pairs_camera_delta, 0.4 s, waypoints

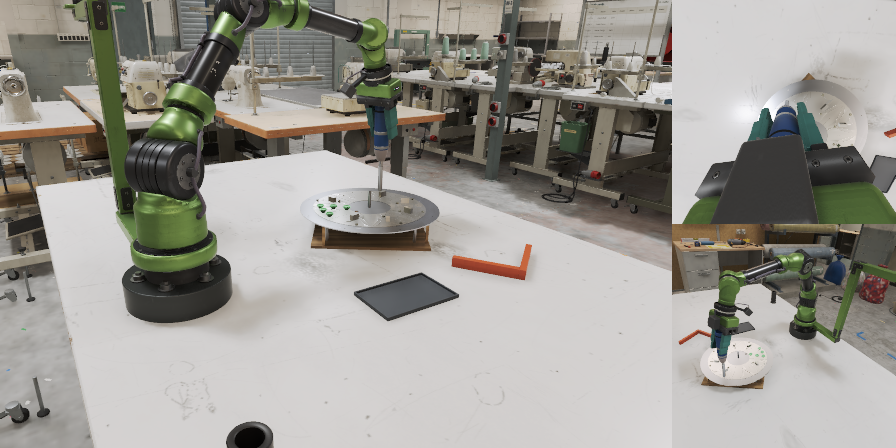R 113 -219 1154, 17 82 55, 77 24 -59, 37. Camera 401, 1 -94 -35

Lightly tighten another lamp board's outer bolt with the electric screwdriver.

position x=-1 y=+3 z=+1 rotation rx=-0.7 ry=-0.2 rz=+0.3 grip=-36
